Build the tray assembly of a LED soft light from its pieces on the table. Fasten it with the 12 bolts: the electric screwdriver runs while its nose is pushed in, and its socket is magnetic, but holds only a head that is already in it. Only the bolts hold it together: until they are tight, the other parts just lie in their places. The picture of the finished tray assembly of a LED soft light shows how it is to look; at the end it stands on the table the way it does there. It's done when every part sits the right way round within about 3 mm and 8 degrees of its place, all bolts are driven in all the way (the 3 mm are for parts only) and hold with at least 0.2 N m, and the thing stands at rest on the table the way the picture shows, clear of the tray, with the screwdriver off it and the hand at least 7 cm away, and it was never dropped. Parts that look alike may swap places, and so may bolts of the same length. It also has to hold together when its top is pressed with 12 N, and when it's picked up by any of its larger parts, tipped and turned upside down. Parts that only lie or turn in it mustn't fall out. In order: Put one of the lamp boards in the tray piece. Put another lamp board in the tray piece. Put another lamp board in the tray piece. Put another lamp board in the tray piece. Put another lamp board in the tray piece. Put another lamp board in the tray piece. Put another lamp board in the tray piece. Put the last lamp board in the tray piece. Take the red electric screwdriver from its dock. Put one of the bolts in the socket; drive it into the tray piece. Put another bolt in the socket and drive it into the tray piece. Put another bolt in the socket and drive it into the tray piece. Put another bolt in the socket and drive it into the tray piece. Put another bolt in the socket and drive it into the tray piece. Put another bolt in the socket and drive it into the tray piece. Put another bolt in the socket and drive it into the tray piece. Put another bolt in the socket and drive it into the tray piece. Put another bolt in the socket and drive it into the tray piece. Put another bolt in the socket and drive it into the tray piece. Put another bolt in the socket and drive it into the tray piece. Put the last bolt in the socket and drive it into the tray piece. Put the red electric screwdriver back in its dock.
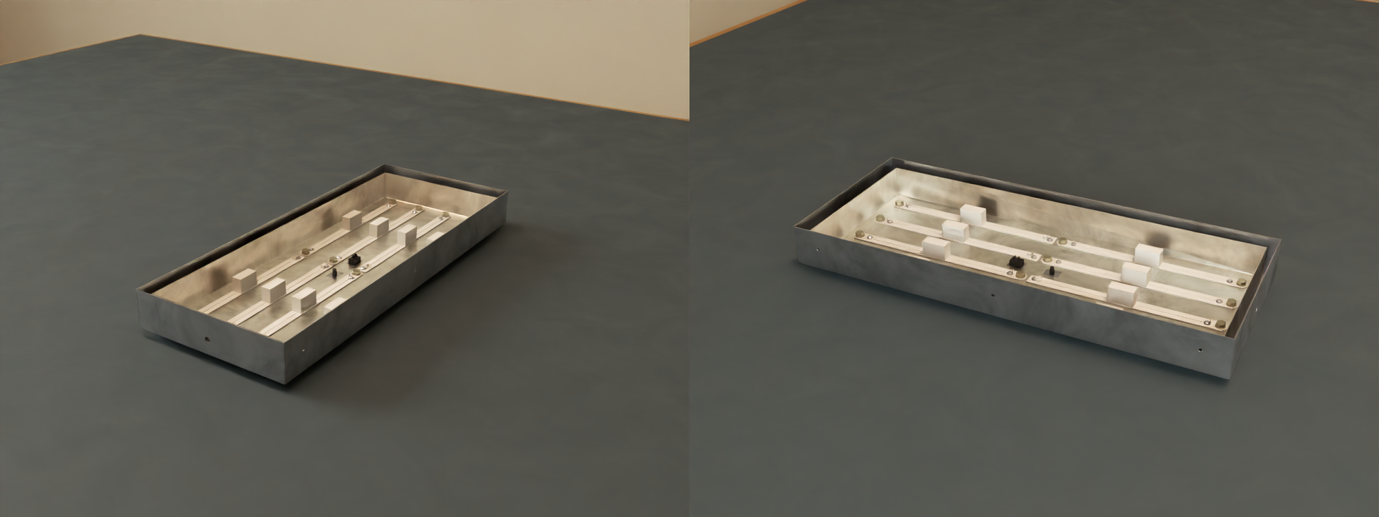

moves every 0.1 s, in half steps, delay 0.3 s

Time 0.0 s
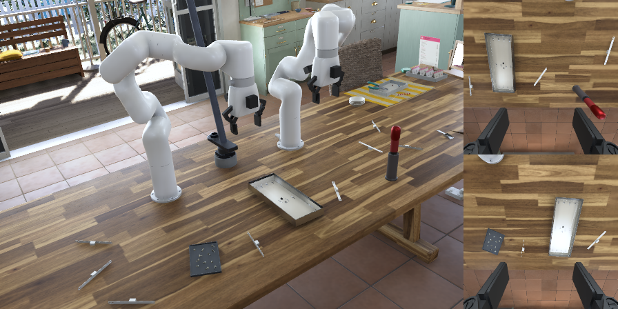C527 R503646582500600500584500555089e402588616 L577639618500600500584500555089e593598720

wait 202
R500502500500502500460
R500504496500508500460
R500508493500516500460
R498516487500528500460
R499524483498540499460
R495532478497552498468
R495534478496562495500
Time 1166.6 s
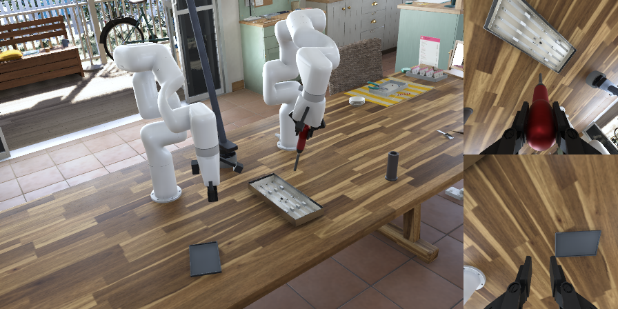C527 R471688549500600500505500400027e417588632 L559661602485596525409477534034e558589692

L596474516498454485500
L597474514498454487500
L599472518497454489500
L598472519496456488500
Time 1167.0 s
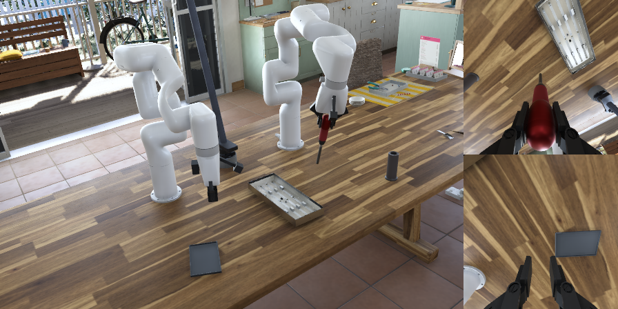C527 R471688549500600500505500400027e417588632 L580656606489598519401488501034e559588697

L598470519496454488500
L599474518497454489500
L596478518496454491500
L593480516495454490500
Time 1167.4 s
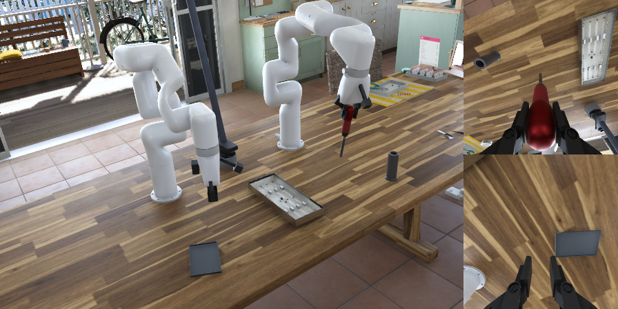C527 R471688549500600500505500400027e417588632 L601650610492599513406496467034e561588698

L588484516493454491500
L584494515495454492500
L576502513495456492500
L567506512494460494500
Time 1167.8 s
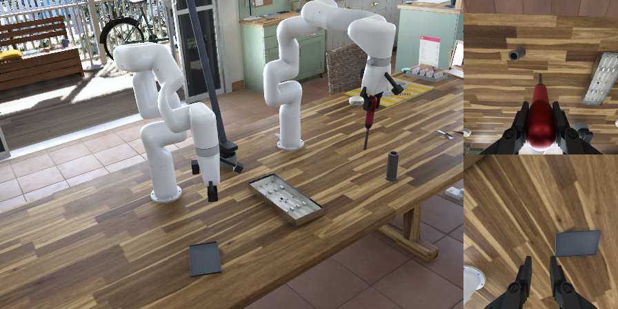C527 R471688549500600500505500400027e417588632 L623646614496600507423501436034e565589696

L556510512493466496500
L543514510495474497500
L526512504498484496500
L512506503499492497500
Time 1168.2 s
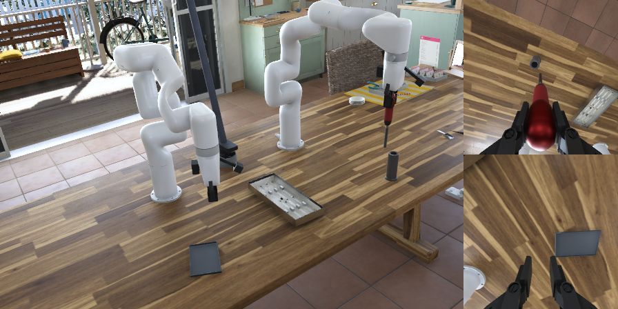C527 R471688549500600500505500400027e417588632 L637646616498600503444501417034e568589694

L504502500
hold
hold
hold
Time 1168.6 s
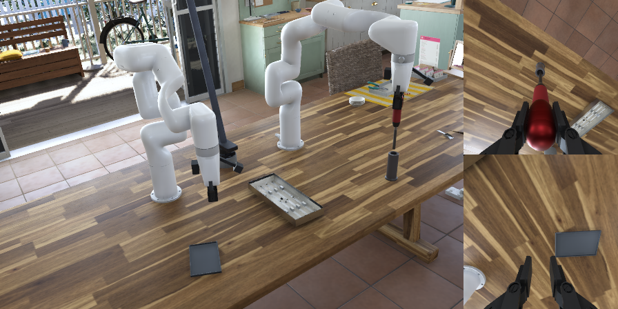C527 R471688549500600500505500400027e417588632 L643649618500600500457500410034e569590694

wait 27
L500500500
L500506500499500502500
L500518500
L502534501
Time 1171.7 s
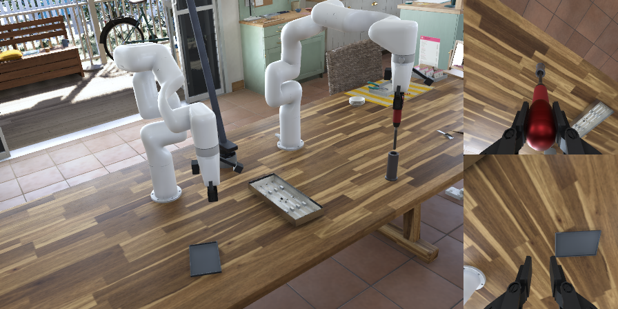C527 R471688549500600500505500400027e417588632 L644649618500600500456500410034e569590694

L502552501501500503500
L502562501
L502572501
L502574501
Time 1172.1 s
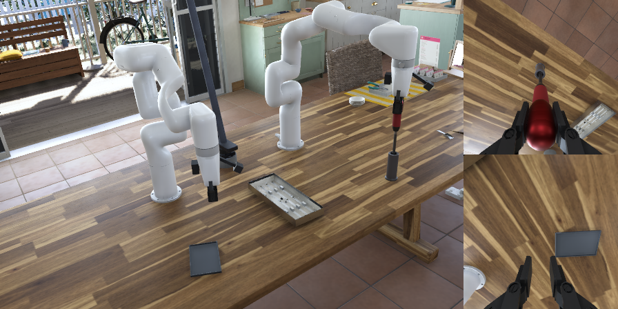C527 R471688549500600500505500400027e417588632 L644656618499600500456499410034e569590693

L500566500
L499556502
L499542502
L499528502
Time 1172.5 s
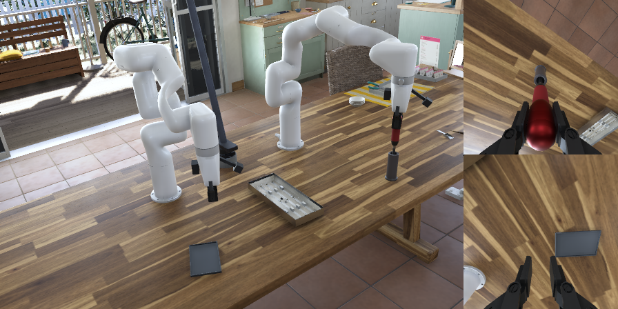C527 R471688549500600500505500400027e417588632 L644672618498600500457499410034e570590692

L500516500
L500508500
L500506500500500500515
hold
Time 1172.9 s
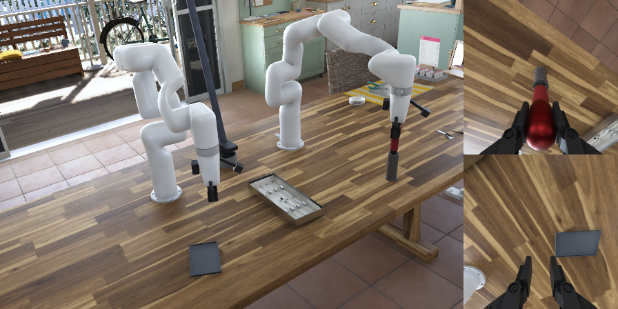C527 R471688549500600500505500400027e417588632 L644679618498600500456499410034e571591691

hold
hold
hold
hold
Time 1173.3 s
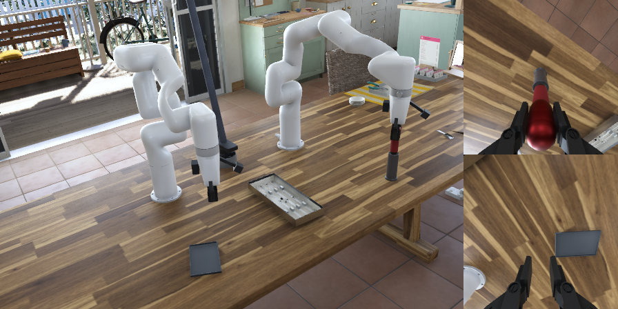C527 R471688549500600500505500400027e417588632 L644680618498600500456499410046e571591691

L500496500
L500488500
L500472500
L500452500
L501440498
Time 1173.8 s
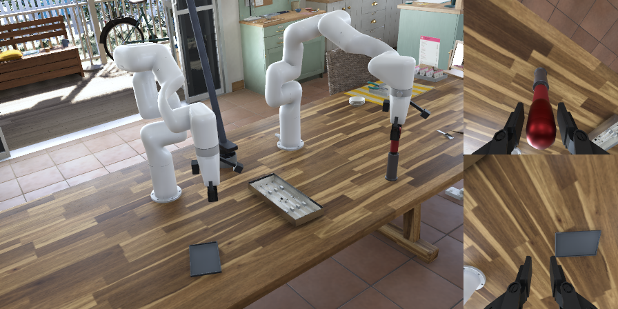C527 R471688549500600500505500400027e417588632 L644679618498600500456499410050e571591691

L501436498
L498446499
L498462499
L498480499
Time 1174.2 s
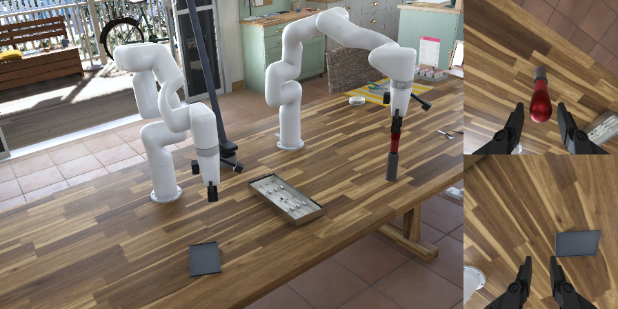C527 R471688549500600500505500400027e417588632 L644669618499600500456499410050e570590693

L500492500
L500498500
hold
hold
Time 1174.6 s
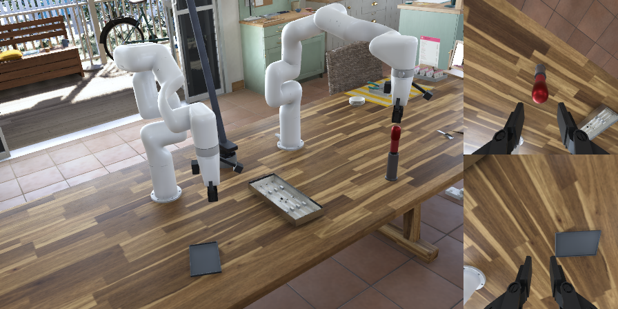C527 R471688549500600500505500400027e417588632 L644662618498600500456499410050e569590693

hold
hold
hold
hold
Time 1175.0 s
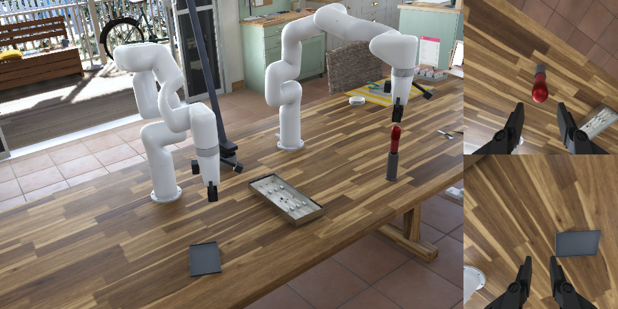C527 R471688549500600500505500400027e417588632 L644661618498600500456499410050e569590693

hold
hold
hold
hold
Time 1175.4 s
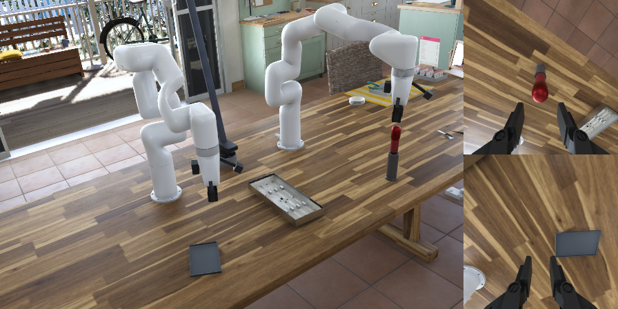C527 R471688549500600500505500400027e417588632 L644662618498600500456499410050e569590693

done
